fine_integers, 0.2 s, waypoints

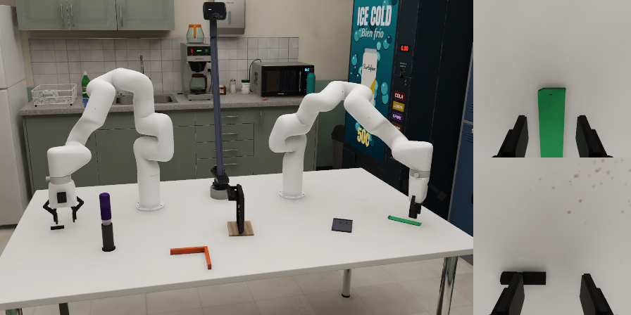R 212 -665 45, 0 0 -100, -8 100 0, 56. L 470 708 58, 0 0 -100, 68 -73 0, 48. Camera 1999 -380 785, -94 21 -28, 22 98 0
21182,-66452,4542,1216,-31356,-46,5612,46975,70846,5779,29231,11463,38,4836

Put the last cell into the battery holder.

21631,-68454,5485,1202,-31358,-45,5613,46969,70838,5811,29231,11464,38,4889
